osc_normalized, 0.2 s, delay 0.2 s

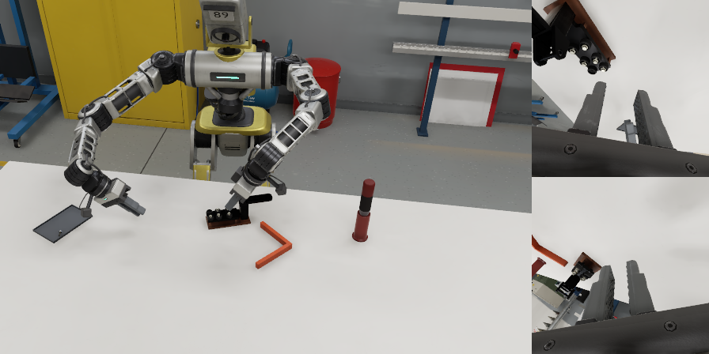R 523 -235 71, -10 69 -72, -41 -69 -60, 15. L 560 50 148, -19 -46 -87, 93 -37 0, 32. Base. Camera 1684 150 1055, -81 -1 -59, -3 100 2

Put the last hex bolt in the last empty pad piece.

[0.013, -0.170, -0.003, -0.180, 0.257, -0.402, 0.72, 0.000, 0.000, 0.000, 0.000, 0.000, 0.000, 0.42, 0.000, 0.000, 0.000]
